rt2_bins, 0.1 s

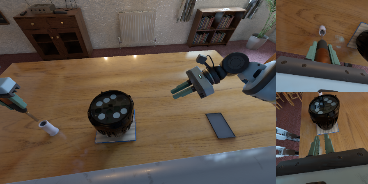R 430 -195 269, 0 81 -59, 100 1 0, 16. L 456 418 257, 2 0 -100, 0 -100 0, 30. Base. Camera 146 -9 630, 65 -8 -75, -12 -99 0

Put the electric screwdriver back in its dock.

0 128 128 128 128 128 128 218 128 128 125 128 128 128 253 128 128 128
